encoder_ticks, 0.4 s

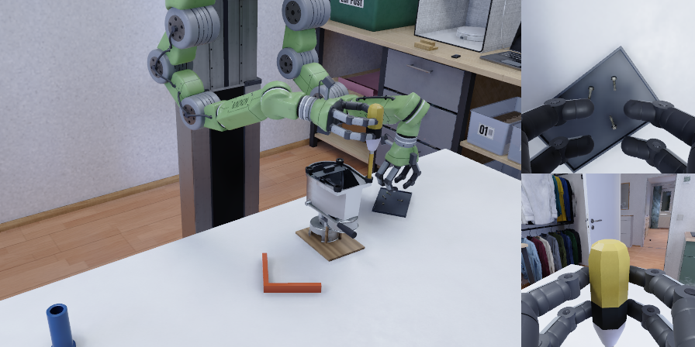R joints -11 -40 78 78 39 -39 75, 613 -21 1101, 89 45 -6, 45 -89 0, 26, tips 19 -20 145, 18 22 146, -18 22 146, -18 -21 145. L joints 6 -9 57 59 57 -146 -41, 481 241 802, -9 1 -100, 6 100 0, 24, tips 18 20 131, 18 -20 131, -18 -20 130, -18 20 130. Torso joints 664. Base. Camera 1478 -949 1597, -73 51 -45, 57 82 1
1918,1598,2936,2938,2490,1603,2898,26,19,-20,145,18,22,146,-18,22,146,-18,-21,145,2113,1941,2700,2720,2702,388,1584,24,18,20,131,18,-20,131,-18,-20,130,-18,20,130,664,0,0,2048

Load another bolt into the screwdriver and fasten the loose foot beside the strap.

1917,1598,2943,2935,2484,1595,2908,11,18,11,128,17,-25,116,-19,-26,114,-19,22,120,2113,1942,2700,2719,2702,388,1584,24,18,20,130,18,-20,130,-18,-19,130,-18,19,130,664,0,0,2048
